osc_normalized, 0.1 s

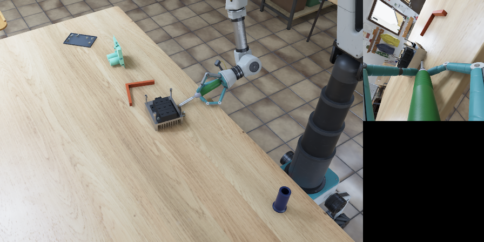R 384 -413 26, 94 -13 -31, -30 5 -95, 21, tips 0 -18 165, 14 8 166, -15 8 165. Base. Camera 1102 575 1141, -38 -58 -72, -84 54 1

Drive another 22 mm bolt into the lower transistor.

[0.005, 0.000, -0.006, 0.000, 0.000, 0.000, 0.92, 0.000, 0.006, -0.006, 0.000, 0.000, 0.000, -0.001, 0.006, 0.001, 0.000, 0.000, 0.000]
